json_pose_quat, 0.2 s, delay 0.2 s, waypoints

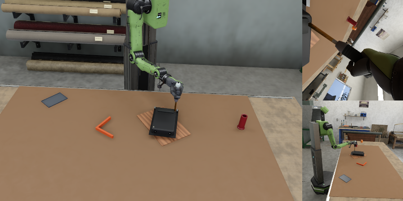R 649 -254 990, 78 -62 -6, 62 78 -4, 0, tips 35 64 103, 20 38 68, 5 37 67, -9 34 61. Base. Camera 1623 -1183 1953, -64 48 -60, 58 81 4
{"arm": {"position": [0.649, -0.254, 0.990], "rotation": [0.643, 0.225, 0.691, -0.241], "gripper": 0.000, "thumb": [0.035, 0.064, 0.103], "index": [0.020, 0.038, 0.068], "middle": [0.005, 0.037, 0.067], "ring": [-0.009, 0.034, 0.061]}, "base": [0.000, 0.000, 0.000]}

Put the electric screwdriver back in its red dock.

{"arm": {"position": [0.648, -0.253, 0.995], "rotation": [0.644, 0.228, 0.688, -0.245], "thumb": [0.034, 0.065, 0.102], "index": [0.021, 0.044, 0.058], "middle": [0.005, 0.047, 0.059], "ring": [-0.009, 0.041, 0.053]}}
